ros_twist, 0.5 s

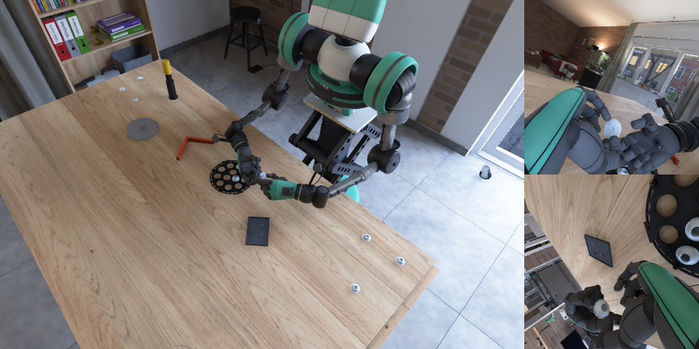R 480 26 871, 0 97 26, 42 23 -88, 26, tips 16 18 107, 17 75 108, 6 43 74, -10 40 66, -21 39 60. L 480 42 876, 0 -97 -26, -91 11 -41, 14, tips 17 -27 106, 18 -67 107, 6 -44 65, -10 -42 58, -22 -41 53. Base. Camera 1018 608 1774, -45 -48 -75, -73 68 1

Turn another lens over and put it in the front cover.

right_twist: {linear: {x: -0.001, y: 0.026, z: 0.011}, angular: {x: 0.08, y: -0.01, z: 0.03}}
right_gripper: {position: 0.026}
right_thumb: {thumb_x: 0.000, thumb_y: 0.002, thumb_z: 0.000}
right_index: {index_x: 0.000, index_y: 0.000, index_z: 0.000}
right_middle: {middle_x: 0.000, middle_y: 0.000, middle_z: 0.000}
right_ring: {ring_x: 0.000, ring_y: 0.000, ring_z: 0.000}
right_little: {little_x: 0.000, little_y: 0.000, little_z: 0.000}
left_twist: {linear: {x: 0.000, y: 0.000, z: 0.000}, angular: {x: 0.00, y: 0.00, z: 0.00}}
left_gripper: {position: 0.000}
left_thumb: {thumb_x: 0.000, thumb_y: 0.000, thumb_z: 0.000}
left_index: {index_x: 0.000, index_y: 0.000, index_z: 0.000}
left_middle: {middle_x: 0.000, middle_y: 0.000, middle_z: 0.000}
left_ring: {ring_x: 0.000, ring_y: 0.000, ring_z: 0.000}
left_little: {little_x: 0.000, little_y: 0.000, little_z: 0.000}
cmd_vel: {linear: {x: 0.000, y: 0.000}, angular: {z: 0.000}}
